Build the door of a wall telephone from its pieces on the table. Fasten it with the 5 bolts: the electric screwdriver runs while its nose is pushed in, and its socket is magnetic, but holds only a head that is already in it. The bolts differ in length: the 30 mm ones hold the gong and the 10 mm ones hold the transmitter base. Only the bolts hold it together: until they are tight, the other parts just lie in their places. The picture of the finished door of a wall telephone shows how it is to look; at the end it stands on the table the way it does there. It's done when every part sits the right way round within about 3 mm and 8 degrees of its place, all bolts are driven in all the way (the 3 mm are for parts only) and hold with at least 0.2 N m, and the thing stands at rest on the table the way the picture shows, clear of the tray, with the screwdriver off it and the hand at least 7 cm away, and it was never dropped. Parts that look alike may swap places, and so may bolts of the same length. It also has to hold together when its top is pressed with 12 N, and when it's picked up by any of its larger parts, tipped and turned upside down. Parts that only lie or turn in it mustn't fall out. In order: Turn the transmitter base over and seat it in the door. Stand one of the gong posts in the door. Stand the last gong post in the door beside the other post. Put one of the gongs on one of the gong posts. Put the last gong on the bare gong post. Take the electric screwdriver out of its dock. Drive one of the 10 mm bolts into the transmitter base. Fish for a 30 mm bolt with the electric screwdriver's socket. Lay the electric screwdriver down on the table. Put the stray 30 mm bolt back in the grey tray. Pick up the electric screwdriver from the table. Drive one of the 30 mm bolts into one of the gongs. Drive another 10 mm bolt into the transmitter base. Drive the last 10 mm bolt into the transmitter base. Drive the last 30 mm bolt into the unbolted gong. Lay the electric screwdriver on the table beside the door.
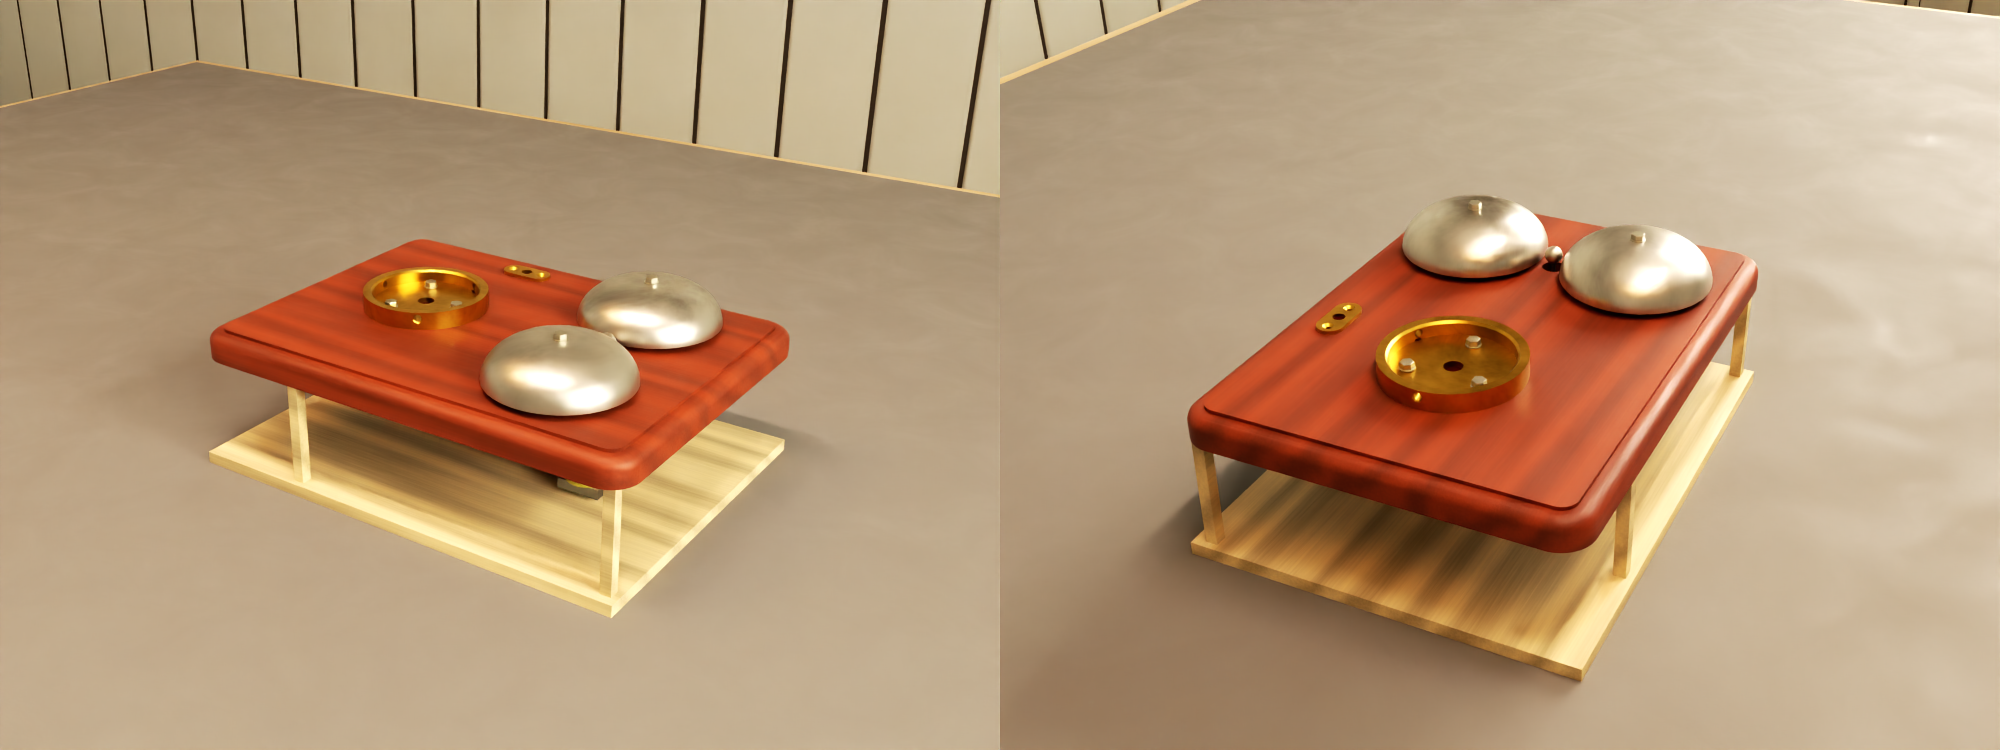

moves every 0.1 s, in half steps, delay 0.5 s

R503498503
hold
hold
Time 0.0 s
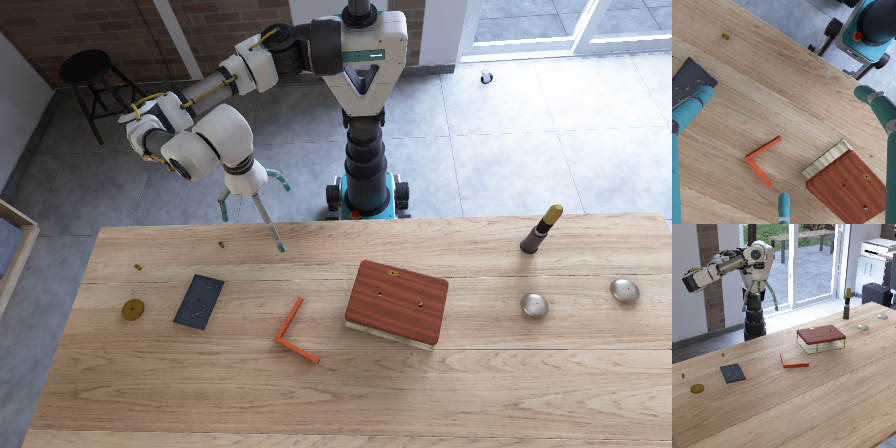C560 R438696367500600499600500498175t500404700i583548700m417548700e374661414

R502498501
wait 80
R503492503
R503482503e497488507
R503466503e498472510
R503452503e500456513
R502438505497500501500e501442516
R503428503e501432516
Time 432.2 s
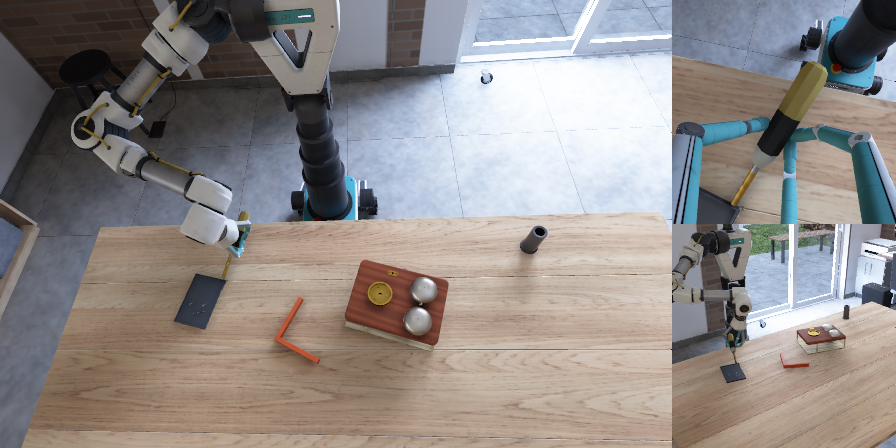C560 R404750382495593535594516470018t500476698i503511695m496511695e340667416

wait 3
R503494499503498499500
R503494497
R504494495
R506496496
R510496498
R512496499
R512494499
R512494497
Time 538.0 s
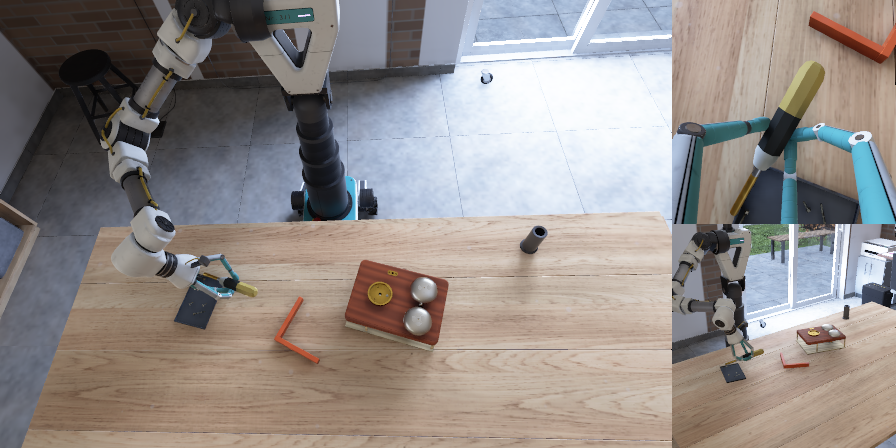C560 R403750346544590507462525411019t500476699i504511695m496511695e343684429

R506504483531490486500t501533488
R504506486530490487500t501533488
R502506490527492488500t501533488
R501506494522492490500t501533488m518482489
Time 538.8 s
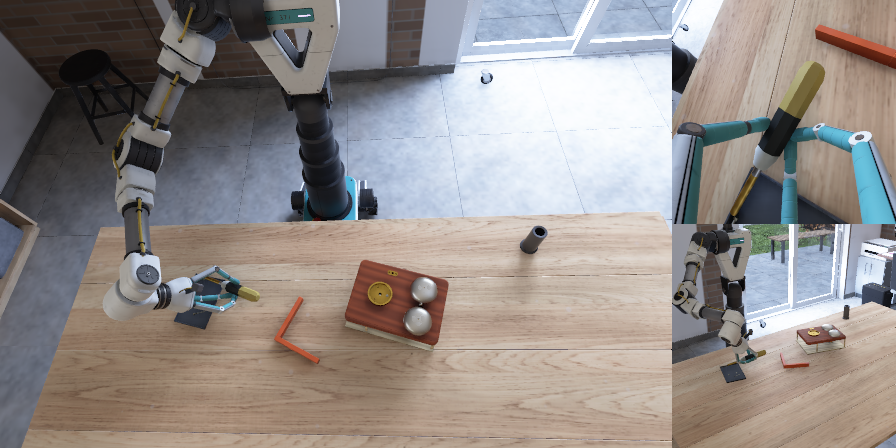C560 R405751343552579532474551418019t500477698i504511695m496511695e357683411

R501496503t501533488
Rt501533488
Rt501533488
Rt501533488
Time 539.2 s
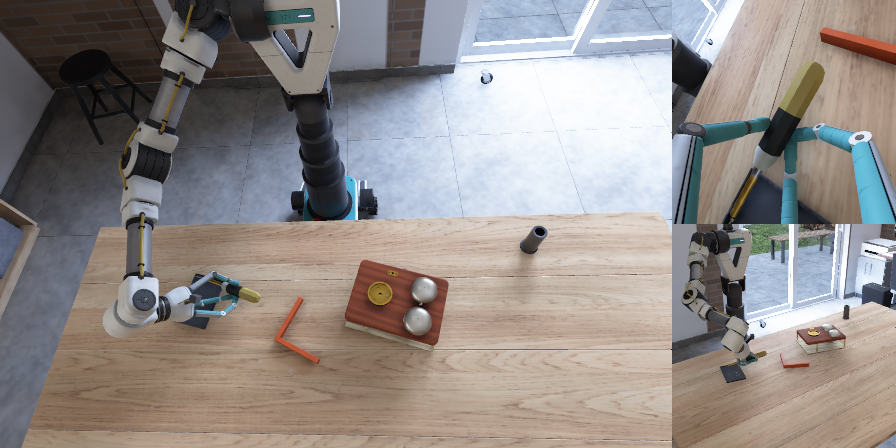C560 R405752343555571543480562424019t500477698i504511695m497511695e366681402

Rt501533488
Rt501533488
Rt501533488
Rt501533488
Rt501533488
Rt501533488
Rt501533488
R503496503501500498500t501533488m517482490
Rt501533488
Rt501533488
R501494503t501533488
Rt501533488
Rt501533488
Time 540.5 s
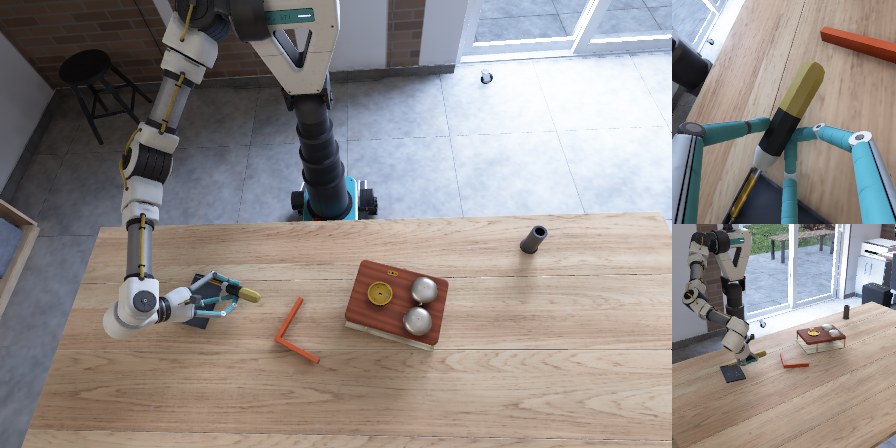C560 R405752343555572544480562424019t500477698i504511695m497511695e366680401

Rt501533488
Rt501533488
Rt501533488
Rt501533488
Rt501533488
Rt501533488
Rt501533488
Rt501533488
Rt501533488
Rt501533488
Rt501533488
Rt501533488
R501494498t501533488
R501490494499502497500t501533488
R495488491t501533488
R490486493t501533488
R482488496t501533488
R478492501t501533488
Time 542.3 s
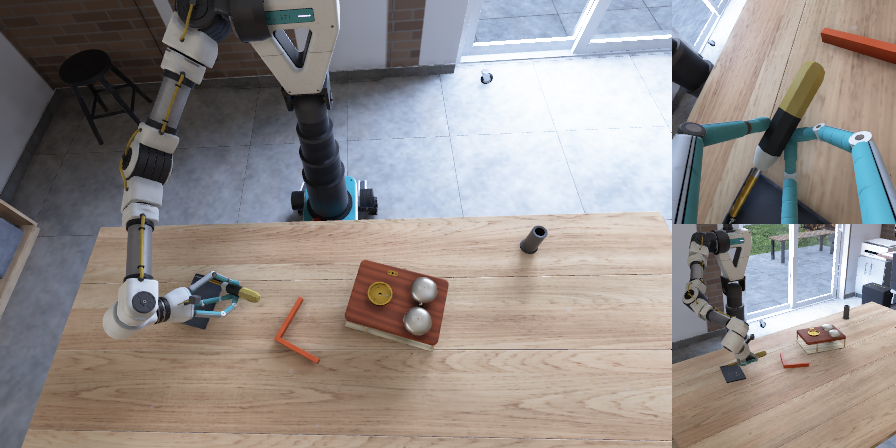C560 R405752343555571544480562424019t500477698i504511695m497511695e367680401

R475496506t501533488
R473500512t501533488i482473487
R471504515t501533488
R473508516t501533488
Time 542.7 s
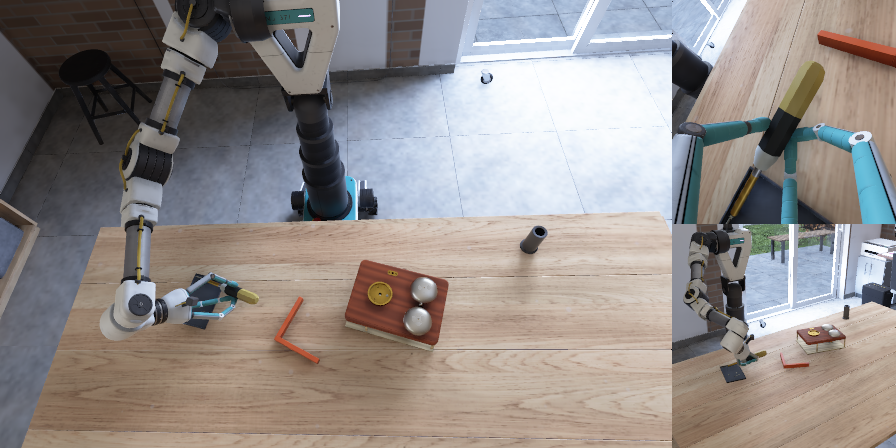C560 R405751341556570543481562424019t500477698i504511695m497511695e367679400

R477508516i479479487m520479487
R484506515
R489502515
R493500515
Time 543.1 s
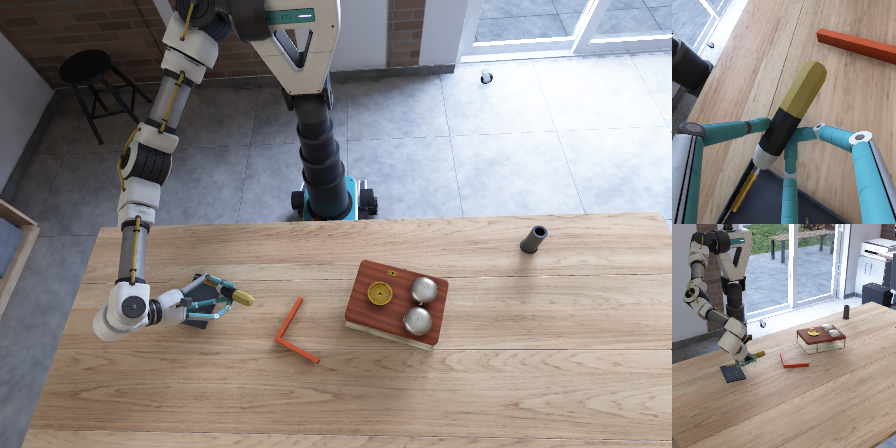C560 R402751341557570543481562424019t500477698i505511695m497511695e367678400

R495498515
hold
R496498514
Ri479478487
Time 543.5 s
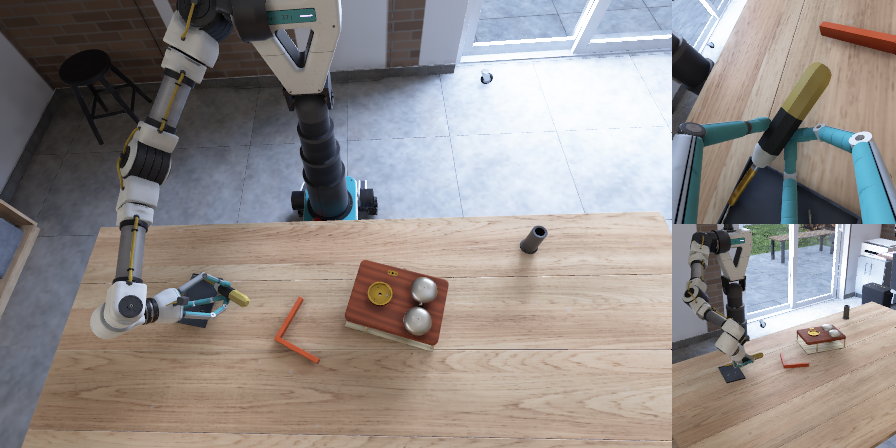C560 R399752342557570543480562424019t500477698i504511695m496511695e366678400

R497498507
R498494504
R503492499
R509488495
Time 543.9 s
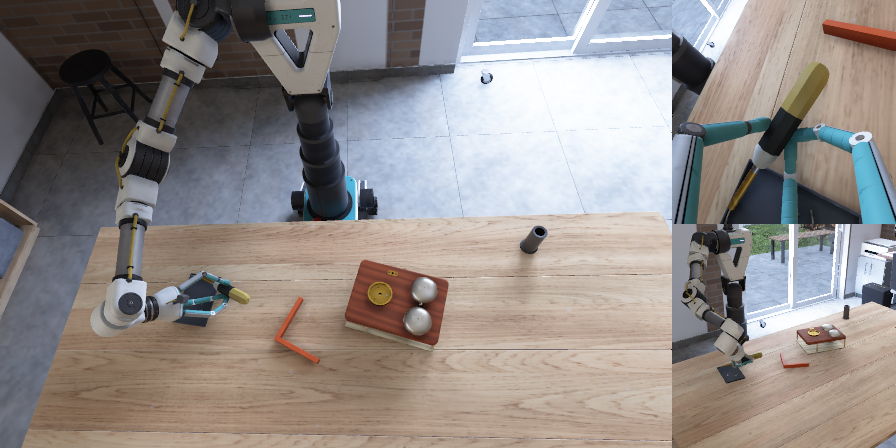C560 R399752343557570543480562424019t500477698i504511695m496511695e364679402

R516488494
R524488496i480478487m521479487
R529492498i479479487
R530494503
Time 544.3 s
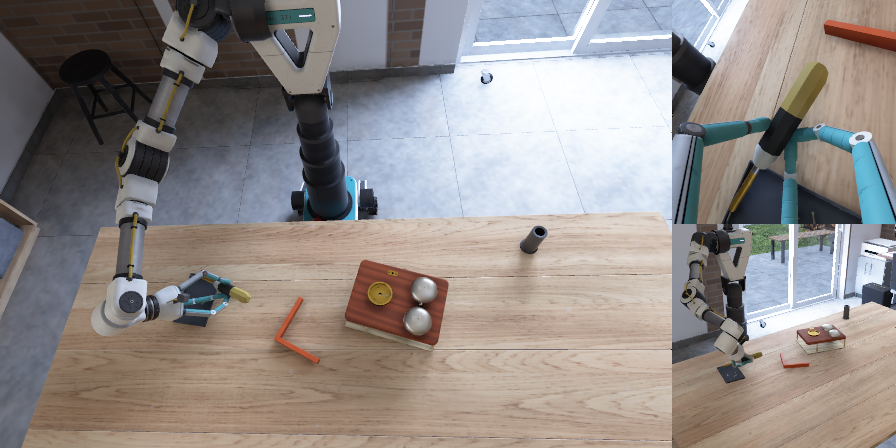C560 R399752344557570543481562424019t500477698i504511695m497511695e364680402

R525498507
R518502508
R509504509
R504504506
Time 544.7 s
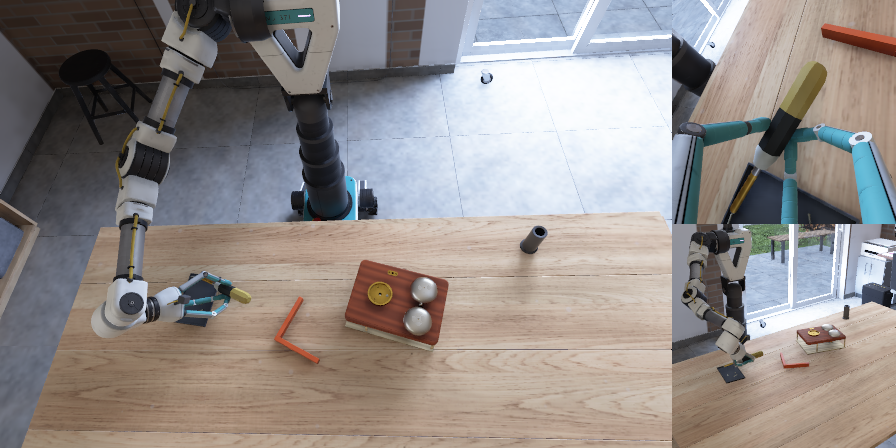C560 R401751343557570543480562424019t500477698i504511695m496512695e365679401

R502502505
hold
hold
hold
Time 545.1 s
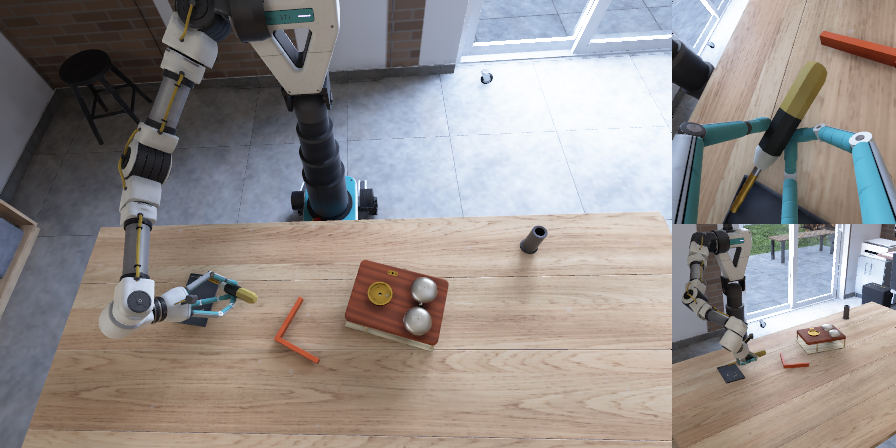C560 R405751343556570543481562424019t500477698i504511695m496512695e366680402

hold
hold
hold
hold
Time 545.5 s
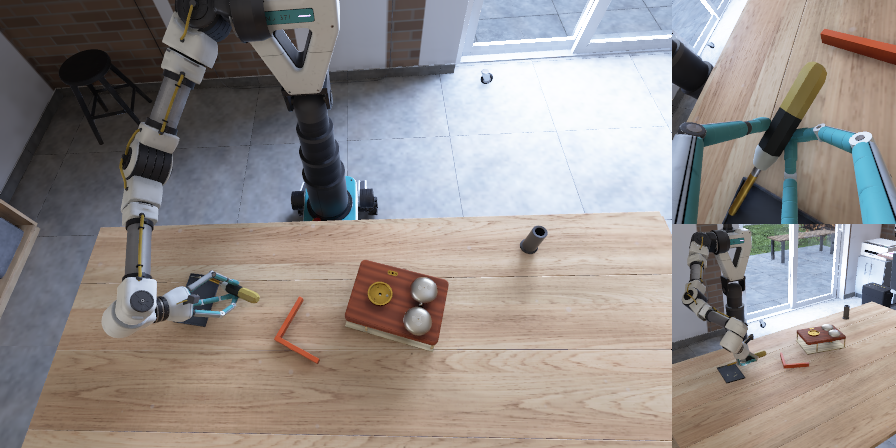C560 R405752343556570543481562424019t500477698i504512695m496512695e366681402

hold
hold
hold
hold
hold
hold
hold
Ri479478487
hold
hold
Rm520479488
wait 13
R502494501
R501494498498498499500
R498490495498496499500
R493490490498494499500
R489488491498494499500
R483490494498494499500
R478492501
R472494503
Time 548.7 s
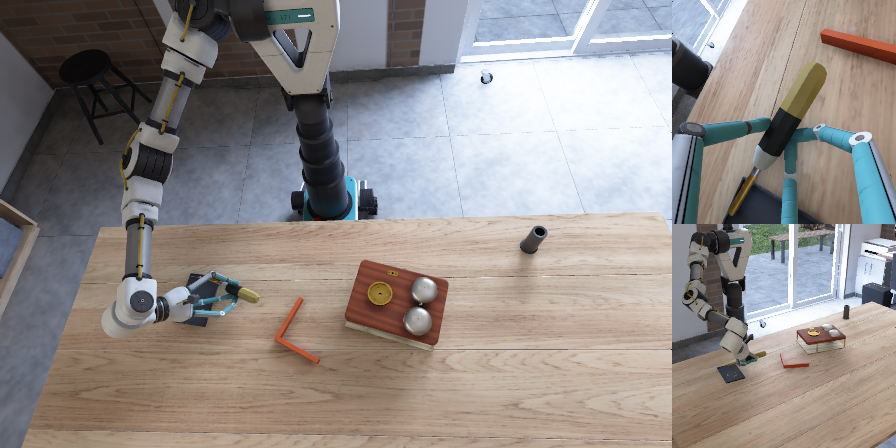C560 R405752343556570543481562424019t500477698i504512695m496512695e366681402

R471496506
R473494507
R476496509
R482496511
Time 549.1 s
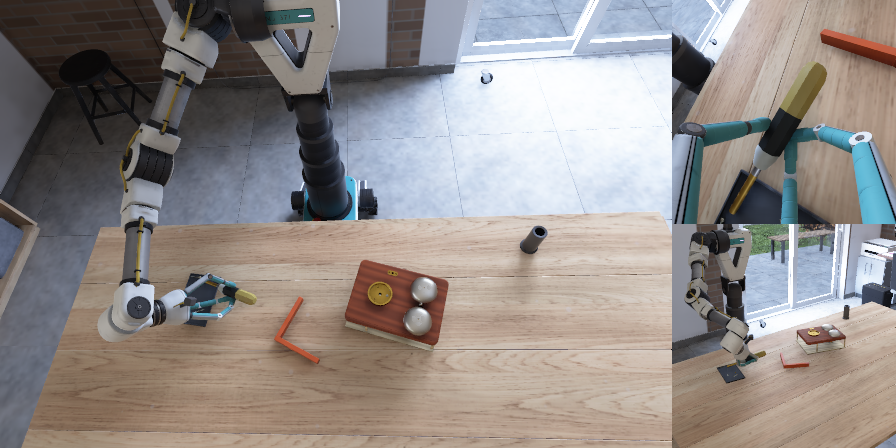C560 R403751341555570544484562423019t500477698i504512695m496512695e369678399

R486498511
R491500509
R494498508
hold
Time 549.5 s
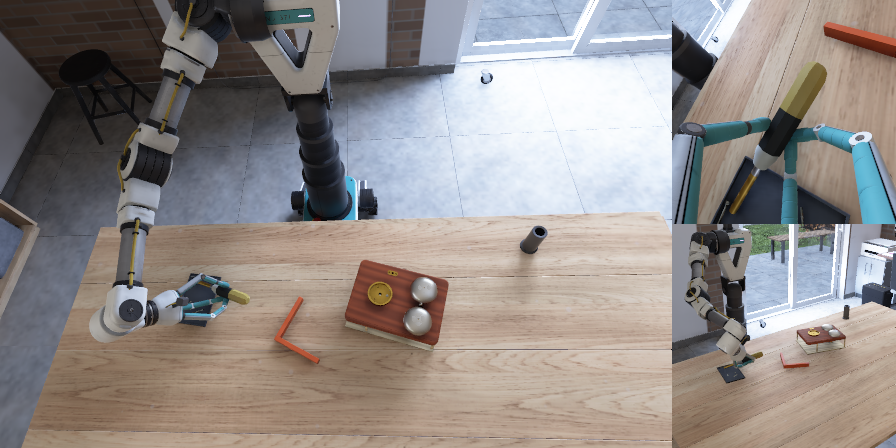C560 R398751341555570545484561423019t500477698i504512695m496512695e368677398

hold
hold
hold
R503496503
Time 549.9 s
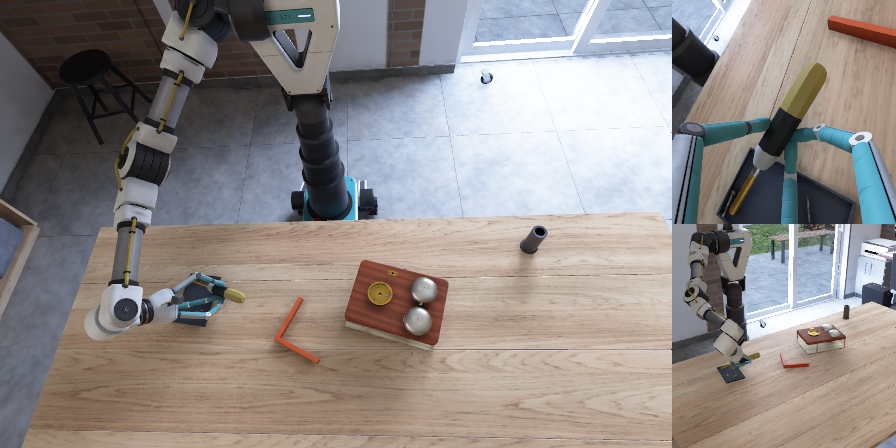C560 R395752342555570545484561423019t500477698i504512695m496512695e367677399

hold
hold
hold
hold
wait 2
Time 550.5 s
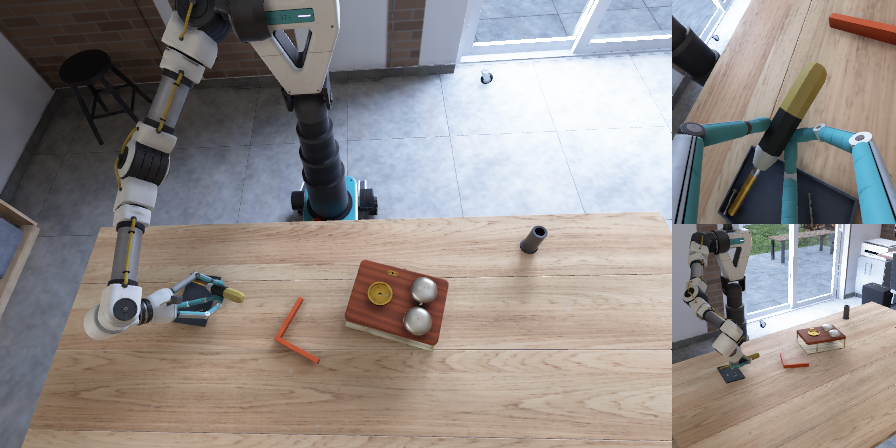C560 R395752343555570545484561423019t500477698i504512695m496512695e367677399

R504496506
R504496511500498500500
R505496513
R503496512
R504496511
R504496511
R504496511e493496501
R504496511
hold
